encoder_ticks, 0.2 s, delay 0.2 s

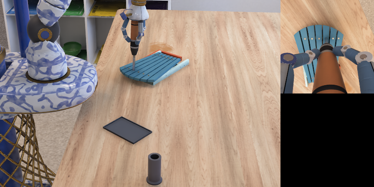R joints -20 28 30 107 -15 56 -58, 353 292 172, -9 -6 -99, -43 90 -2, 29, tips 0 -24 145, 23 7 145, -13 15 144. Torso joints 520. Base. Camera 501 -1493 903, -6 87 -48, 100 7 0
1820,2366,2394,3264,1878,2680,1389,29,0,-24,145,23,7,145,-13,15,144,520,0,0,2048

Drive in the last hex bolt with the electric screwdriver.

1736,2534,2364,3013,1856,2924,1406,14,0,-4,136,-6,-4,129,6,-3,130,521,0,0,2048
